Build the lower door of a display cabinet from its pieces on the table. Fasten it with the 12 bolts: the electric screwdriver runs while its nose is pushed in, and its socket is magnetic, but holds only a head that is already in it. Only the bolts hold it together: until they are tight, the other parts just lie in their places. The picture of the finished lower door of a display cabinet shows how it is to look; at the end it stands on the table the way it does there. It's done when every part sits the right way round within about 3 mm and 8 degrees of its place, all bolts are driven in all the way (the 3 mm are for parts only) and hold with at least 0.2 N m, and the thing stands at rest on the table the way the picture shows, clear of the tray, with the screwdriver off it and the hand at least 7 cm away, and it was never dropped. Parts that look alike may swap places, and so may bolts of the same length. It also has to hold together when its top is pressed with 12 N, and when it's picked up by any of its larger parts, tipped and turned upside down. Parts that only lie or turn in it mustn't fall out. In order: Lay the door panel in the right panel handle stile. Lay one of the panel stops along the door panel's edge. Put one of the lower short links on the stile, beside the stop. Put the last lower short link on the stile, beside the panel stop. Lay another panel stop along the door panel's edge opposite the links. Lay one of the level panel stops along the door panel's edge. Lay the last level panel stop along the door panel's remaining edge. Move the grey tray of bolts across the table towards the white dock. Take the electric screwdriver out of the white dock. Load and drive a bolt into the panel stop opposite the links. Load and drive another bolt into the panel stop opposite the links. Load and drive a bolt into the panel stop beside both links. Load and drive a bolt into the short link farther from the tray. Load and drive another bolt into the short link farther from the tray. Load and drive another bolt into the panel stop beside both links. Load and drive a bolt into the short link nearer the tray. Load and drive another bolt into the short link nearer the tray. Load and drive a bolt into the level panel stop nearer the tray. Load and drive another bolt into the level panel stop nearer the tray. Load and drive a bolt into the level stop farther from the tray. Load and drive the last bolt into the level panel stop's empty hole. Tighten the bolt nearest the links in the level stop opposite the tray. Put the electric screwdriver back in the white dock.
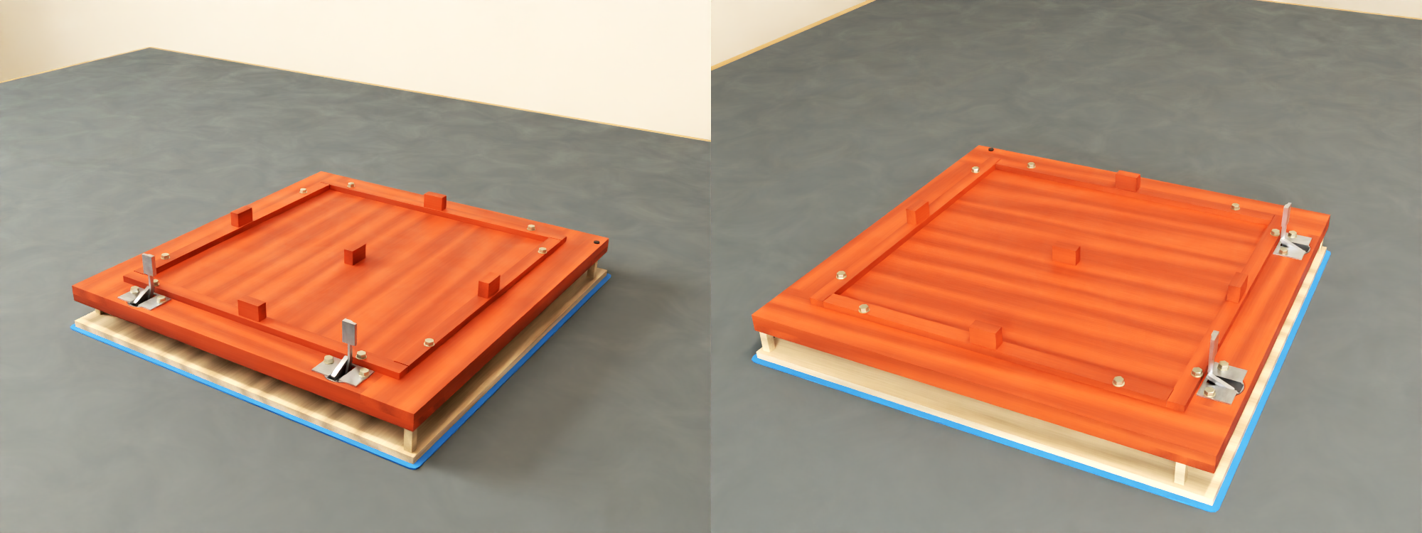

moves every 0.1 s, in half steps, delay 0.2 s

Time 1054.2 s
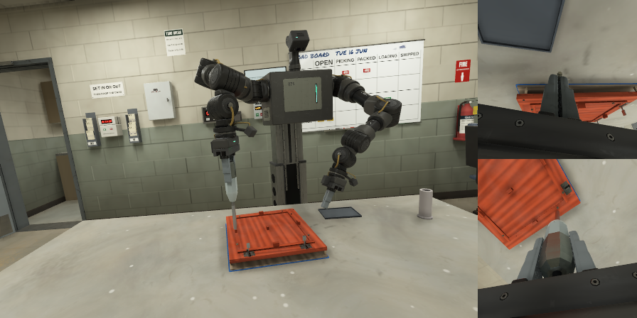C510 R490545416501600500472500404034e477455473 L578595464451586483492477403002e663506498

L488488488426570513500e516502506
L488488488424566512500
L489488485418562510500
L488490488416558509500e507534519
L488488488413552508500e508546527
